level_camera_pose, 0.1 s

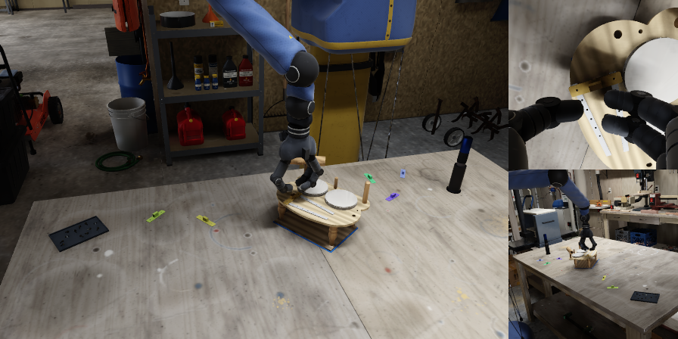R 121 658 1033, 0 100 0, 89 0 45, 20, tips 0 -22 159, 15 21 160, -15 21 160. Base. Camera 793, 0 50 87, 100 0 0
R530665508500600500589500545020t500500500i500500500m500500500 B500500500

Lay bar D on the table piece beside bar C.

R525660508500600500592500539022t500499500m500501500
